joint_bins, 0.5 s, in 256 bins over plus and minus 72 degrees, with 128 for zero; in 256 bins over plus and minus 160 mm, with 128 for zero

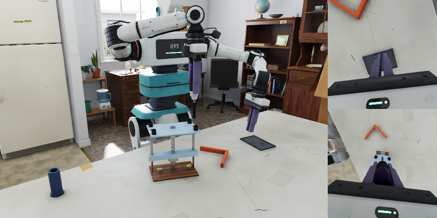R joints 104 24 -86 76 -80 102 -20, 523 -128 338, 0 0 -100, 96 -28 0, 37. L joints 68 55 -83 97 -96 76 -60, 449 258 76, -5 -15 -99, -98 19 2, 8. Torso joints 394. Base. Camera 1287 -646 542, -85 43 -29, 46 89 -2

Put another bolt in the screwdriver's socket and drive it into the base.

126 129 127 129 127 126 127 54 125 125 123 127 113 127 136 35 128 128 128 128
